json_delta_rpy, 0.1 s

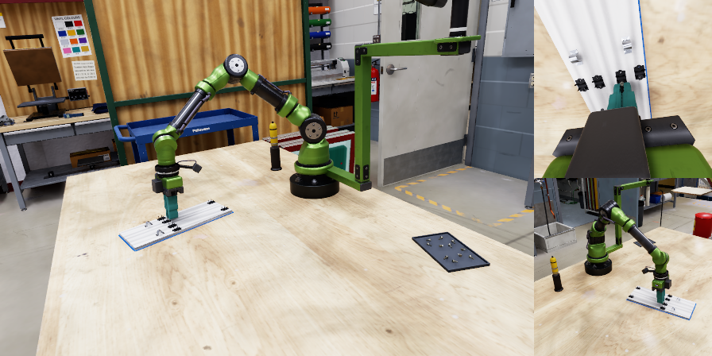R 485 -30 29, 7 1 -100, 21 -98 0, 5. Camera 621 1013 473, -38 -86 -33, -90 43 -8

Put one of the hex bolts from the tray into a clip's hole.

{"arm": {"position": {"x": 0.1, "y": 0.0, "z": -0.3}, "grip": 0.00}}
